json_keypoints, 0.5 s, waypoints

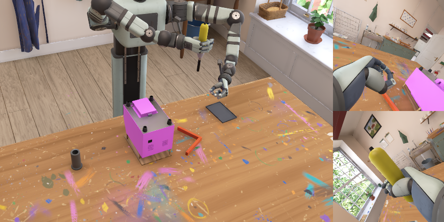R 555 153 481, 2 100 3, 100 -2 0, 0, tips 11 48 96, 17 37 103, 4 32 100, -10 37 100. L 564 190 202, 16 -96 -25, -99 -17 -1, 0, tips 15 -34 90, 16 -44 91, 5 -38 53, -8 -36 47. Base. Camera 1753 -579 1218, -71 32 -63, 37 93 7
{"right": {"points": [552.8, 32.6, 477.8, 544.6, 152.7, 481.4, 564.6, 152.4, 481.4], "thumb": [11.4, 47.7, 96.5], "index": [17.4, 37.4, 103.0], "middle": [4.3, 32.0, 100.1], "ring": [-10.4, 36.9, 100.3]}, "left": {"points": [543.9, 305.2, 231.1, 553.7, 188.8, 201.6, 573.4, 192.2, 201.7], "thumb": [15.0, -34.0, 89.8], "index": [16.0, -44.4, 91.1], "middle": [5.4, -38.2, 52.8], "ring": [-8.4, -35.9, 47.4]}, "base": [0.0, 0.0, 0.000]}

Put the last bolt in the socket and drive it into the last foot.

{"right": {"points": [552.3, 32.6, 478.9, 544.0, 152.7, 482.0, 564.4, 152.4, 482.1], "thumb": [15.4, 61.7, 88.5], "index": [15.6, 22.2, 94.6], "middle": [4.6, 31.6, 99.6], "ring": [-9.6, 35.8, 100.0]}, "left": {"points": [549.2, 293.4, 222.9, 562.8, 174.1, 214.8, 582.4, 178.0, 214.8], "thumb": [16.1, -37.9, 87.8], "index": [16.9, -39.8, 88.3], "middle": [5.4, -38.2, 52.7], "ring": [-8.4, -35.8, 47.9]}, "base": [0.0, 0.1, 0.000]}
